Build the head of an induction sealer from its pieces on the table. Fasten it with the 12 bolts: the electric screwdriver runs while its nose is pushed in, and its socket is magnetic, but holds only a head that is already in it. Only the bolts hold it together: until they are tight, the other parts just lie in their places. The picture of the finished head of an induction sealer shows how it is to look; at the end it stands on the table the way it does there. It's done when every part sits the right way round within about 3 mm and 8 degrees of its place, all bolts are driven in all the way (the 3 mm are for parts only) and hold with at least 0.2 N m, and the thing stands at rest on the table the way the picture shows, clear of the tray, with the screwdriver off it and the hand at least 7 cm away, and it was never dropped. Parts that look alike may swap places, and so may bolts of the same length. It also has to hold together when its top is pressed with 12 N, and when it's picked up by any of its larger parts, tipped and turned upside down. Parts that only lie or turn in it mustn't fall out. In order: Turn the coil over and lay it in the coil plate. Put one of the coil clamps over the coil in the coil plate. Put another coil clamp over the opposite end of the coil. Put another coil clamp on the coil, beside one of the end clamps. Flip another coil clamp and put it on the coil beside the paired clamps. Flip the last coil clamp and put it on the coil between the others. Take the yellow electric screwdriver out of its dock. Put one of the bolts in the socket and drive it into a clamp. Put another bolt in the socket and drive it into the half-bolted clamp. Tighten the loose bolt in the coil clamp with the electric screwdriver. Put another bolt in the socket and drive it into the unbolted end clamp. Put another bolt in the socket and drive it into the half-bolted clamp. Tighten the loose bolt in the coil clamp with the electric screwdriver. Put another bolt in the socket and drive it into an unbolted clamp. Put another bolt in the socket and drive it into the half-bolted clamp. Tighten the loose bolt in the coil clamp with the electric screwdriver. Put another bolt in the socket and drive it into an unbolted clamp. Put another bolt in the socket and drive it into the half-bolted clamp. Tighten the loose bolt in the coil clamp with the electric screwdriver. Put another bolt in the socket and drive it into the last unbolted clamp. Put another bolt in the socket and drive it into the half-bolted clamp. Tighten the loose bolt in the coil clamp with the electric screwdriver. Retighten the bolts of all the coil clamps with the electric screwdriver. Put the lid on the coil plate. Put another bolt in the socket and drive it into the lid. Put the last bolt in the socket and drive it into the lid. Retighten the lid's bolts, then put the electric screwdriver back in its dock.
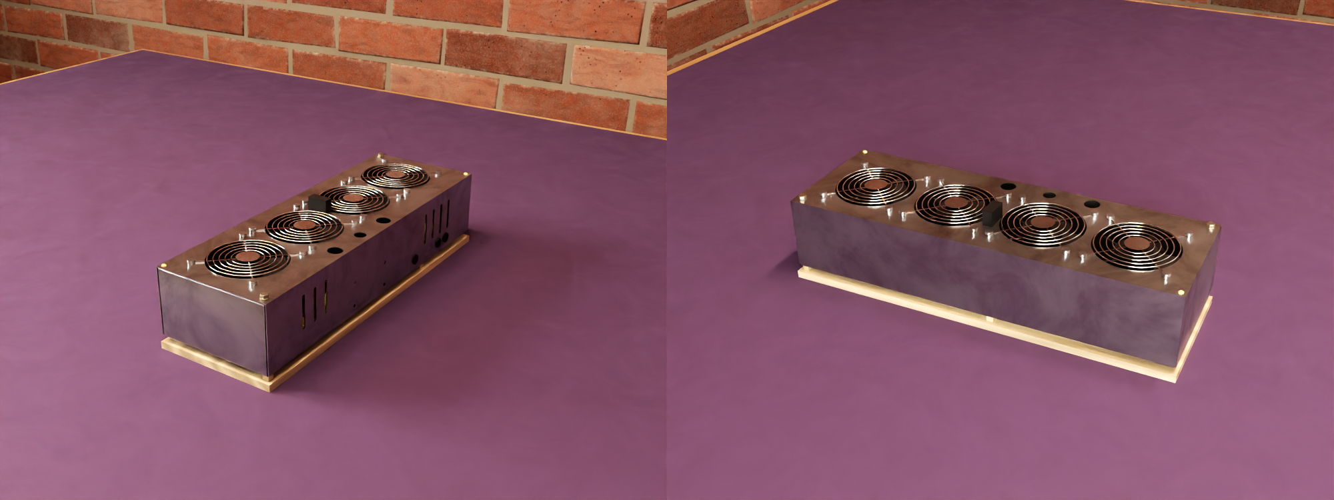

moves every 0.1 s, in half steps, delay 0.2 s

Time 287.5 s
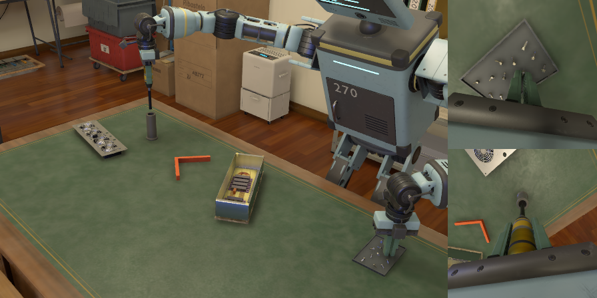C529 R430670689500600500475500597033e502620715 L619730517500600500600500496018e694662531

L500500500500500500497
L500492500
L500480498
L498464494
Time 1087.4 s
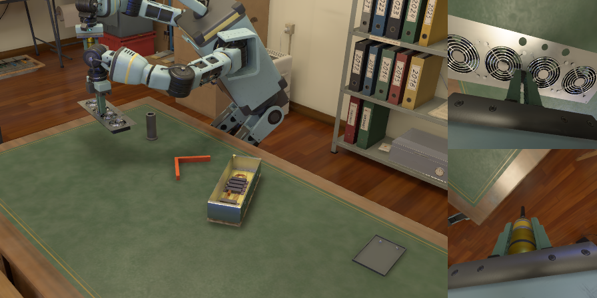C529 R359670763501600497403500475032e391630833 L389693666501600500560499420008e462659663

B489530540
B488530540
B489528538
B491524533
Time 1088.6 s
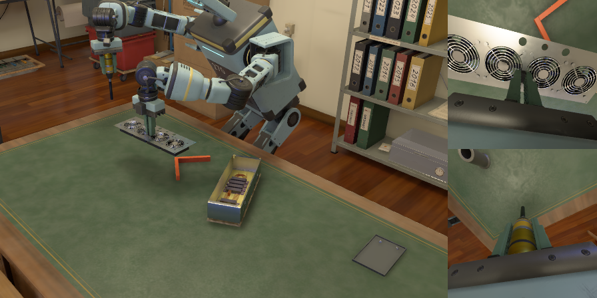C529 R391670706501600497413500452032e406630781 L445693620501600500578499437008e517659634

B496531539
B496529537
B496525532
B497520525
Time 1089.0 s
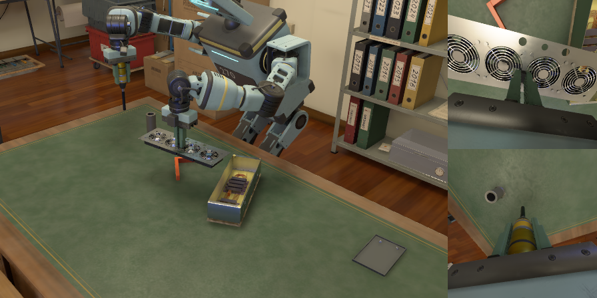C529 R410670680501600498419500442032e415630757 L473693601501600500585500447008e543659624

B498512515
hold
hold
hold
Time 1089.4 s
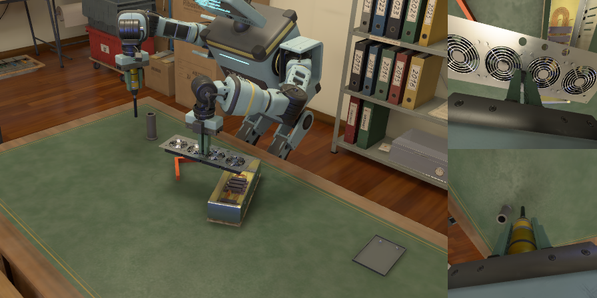C529 R420670669501600498422500438032e420630747 L486694593500600501587500451008e555659621

hold
hold
hold
hold
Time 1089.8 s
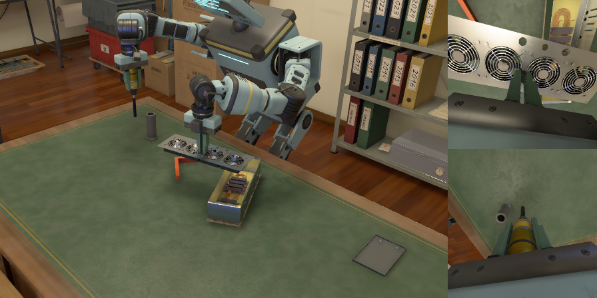C529 R418670670502600498422500438032e420630748 L485693594501600500587500451008e554659621

hold
hold
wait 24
L502498500500506500500
L506500500500512500500
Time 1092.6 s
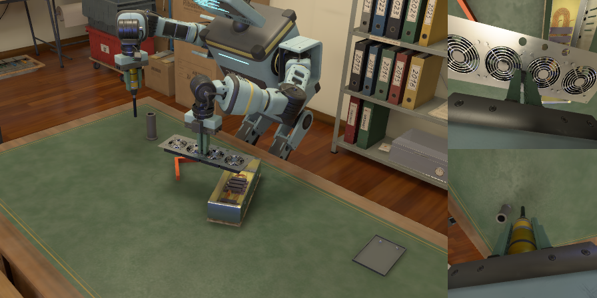C529 R419670670501600498422500438032e420630747 L485693594501600500587500451008e554659621

L510502499500524500500
L516504499500536500500
L520504498500546500500
L522504498502554500500
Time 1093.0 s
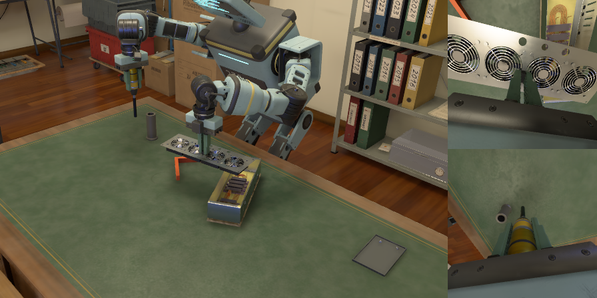C529 R419670670501600498422500438032e420630747 L487694594501600500579500439008e557660620

L522506498502558500500
L522508498500560500500
L522510498500560500500
L524510498500558500500e528498498
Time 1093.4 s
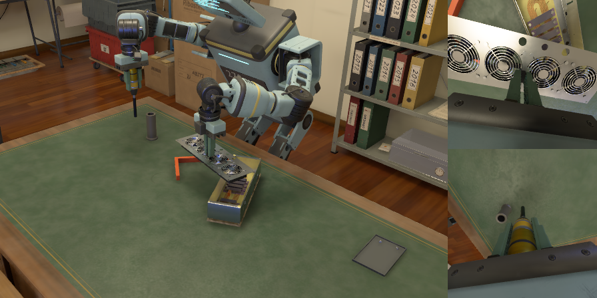C529 R419670670501600498422500438032e420630747 L492696593500600500548500412008e562661619

L524508498500558500500
L524506498500558500500
L522506500500552500500
L516504499500544500500
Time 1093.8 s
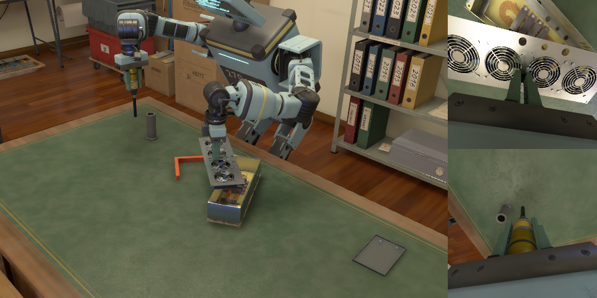C529 R419670670501600498422500438032e420630747 L497698593500600500505500400008e567661619

L512502499500532500500
L508500501500520500500
hold
L500496500500502500500
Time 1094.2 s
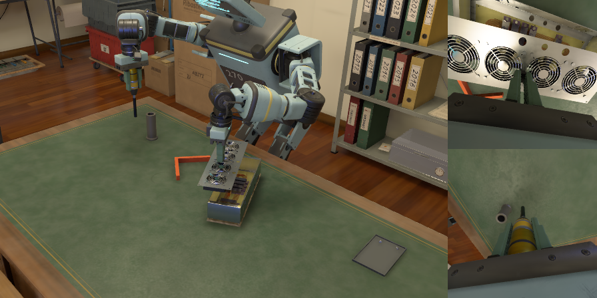C529 R419670670501600498422500438032e420630747 L500700592500600500477500403008e570662619

hold
hold
hold
hold
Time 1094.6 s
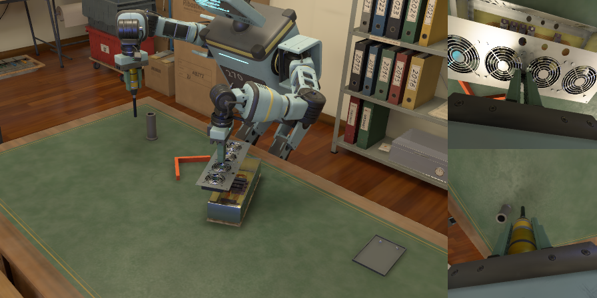C529 R419670670501600498422500438032e420630747 L500700592500600500473500404008e570662619

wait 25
L504498500
L508502497
L519506493
L531512486
L537516483
L533516485
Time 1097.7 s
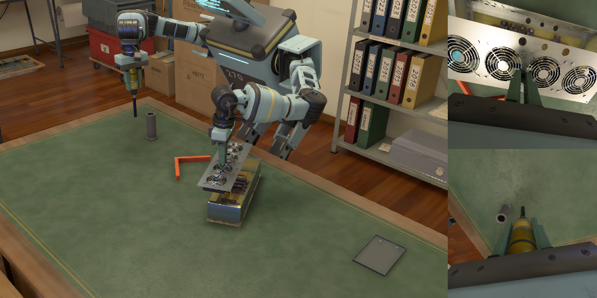C529 R419670670501600498422500438032e420630747 L502701591500600500473500404008e572662619

L525518490
L514522495
L506526498
L500526500
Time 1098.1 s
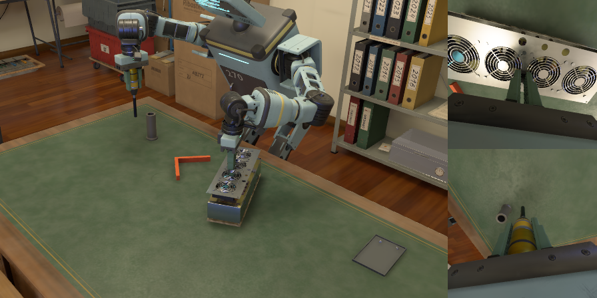C529 R419670670501600498422500438032e420630747 L509706588500600500473500404008e579664619

L500522500
L500516502e502500500
L500508500
L500504500
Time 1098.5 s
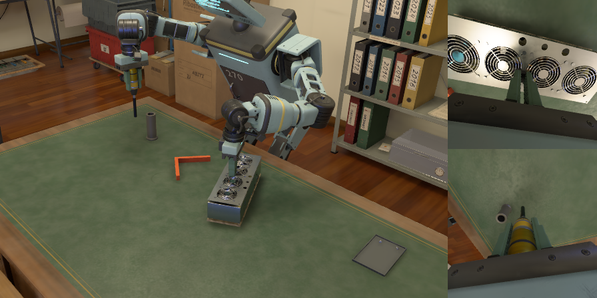C529 R419670670501600498422500438032e420630747 L510711588500600500473500404008e579666620

L500504500
L500504500
hold
hold
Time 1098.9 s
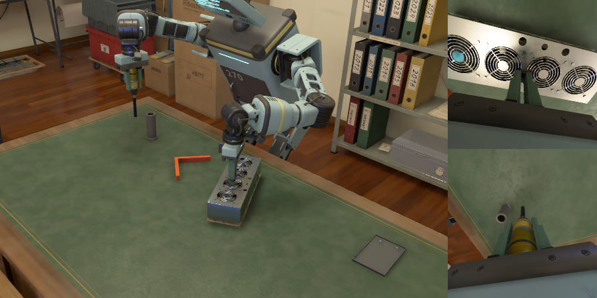C529 R419670670501600498422500438032e420630747 L510712588500600500473500404008e579666620

hold
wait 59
L502504500500500502516
hold
hold
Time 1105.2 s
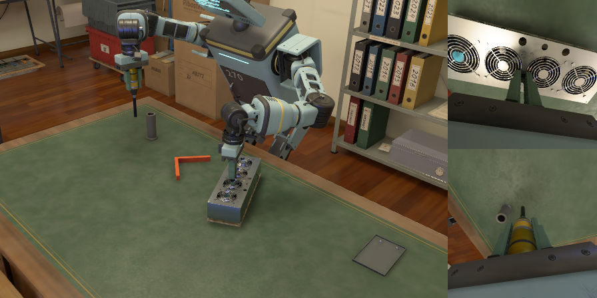C529 R419670670501600498422500438032e420630747 L510712588500600500473500404008e579666620

hold
L500496500
L500478500
L500458498
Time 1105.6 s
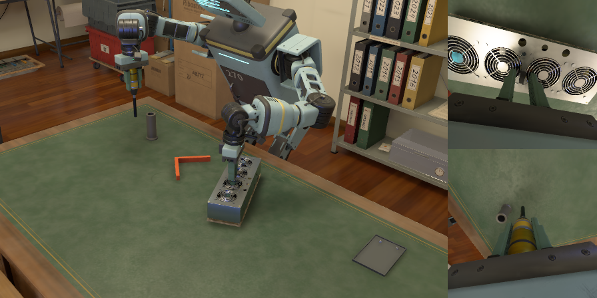C529 R419670670501600498422500438032e420630747 L510713588500600500473500404024e579666620

L500444500
L498442500
L500464500
L500488500
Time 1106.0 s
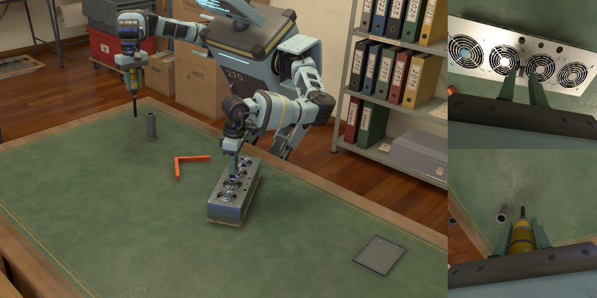C529 R419670670501600498422500438032e420630747 L510704588499600500473499404024e578663619

hold
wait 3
B500502500
B500504500
B500507500
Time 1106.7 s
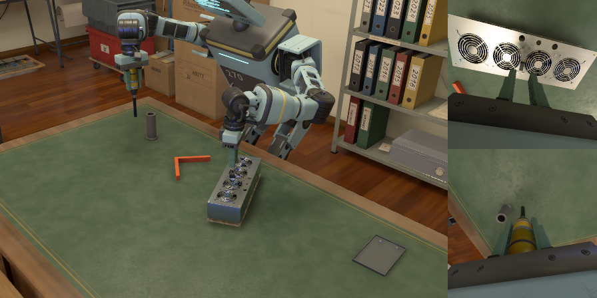C529 R419670670501600498422500438032e420630747 L510701588500600500473500404024e578662619

B500511500
B500514500
B500517500
B500519500
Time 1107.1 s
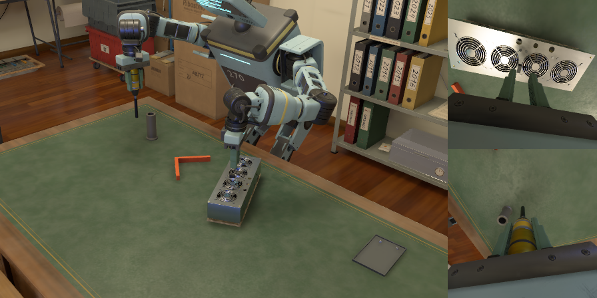C529 R421670668502600498422500438032e423630744 L512700585500600500473499404024e581662616

B499522500
B499524500
B500526500
B500529500
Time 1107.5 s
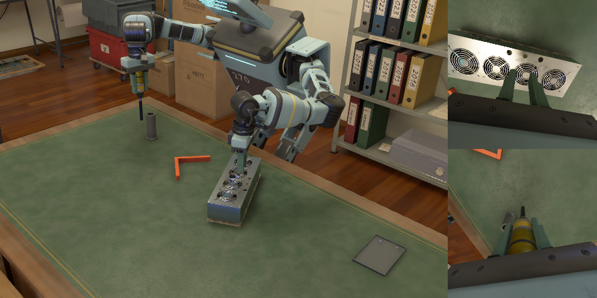C529 R427670662502600498422500438032e430630738 L518701579500600500473500404024e588662609

B500531500
B500533500
B499534500
B499535500
